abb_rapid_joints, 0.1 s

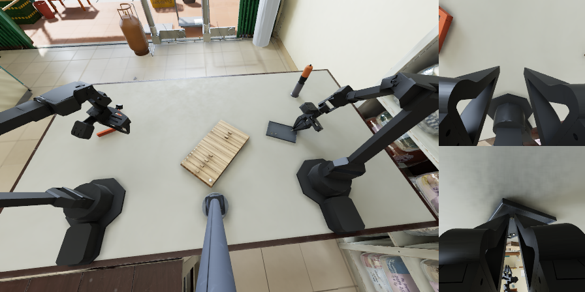R joints -16 11 130 38 62 40, 335 -434 17, -9 59 -81, -99 -15 0, 6. L joints 28 -14 120 0 74 -1, 302 342 149, 1 0 -100, -48 -88 -1, 34. Head -6 60. Camera -94 -7 652, 50 -5 -87, -10 -100 0
T_ROB_R: MoveAbsJ [-15.9,10.5,129.9,37.6,62.4,40.5], vmax, fine, tool0;
T_ROB_R: g_MoveTo 6.1;
T_ROB_L: MoveAbsJ [28.2,-14.3,119.8,-0.4,74.1,-0.6], vmax, fine, tool0;
T_ROB_L: g_MoveTo 33.7;
Set_head [-5.6,60.0];

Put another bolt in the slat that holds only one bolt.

T_ROB_R: MoveAbsJ [-15.9,10.2,129.9,37.4,63.0,41.0], vmax, fine, tool0;
T_ROB_R: g_MoveTo 1.5;
T_ROB_L: g_MoveTo 33.4;
